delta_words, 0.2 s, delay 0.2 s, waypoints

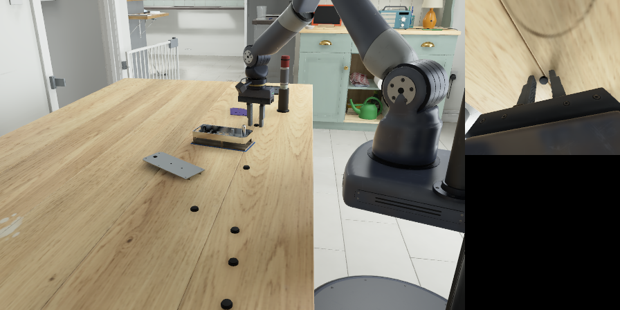R 77 416 1299, 0 100 1, -93 0 37, 28. Base. Camera 429, 0 38 93, 100 0 0

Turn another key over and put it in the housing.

R down 1 cw 1 open 3
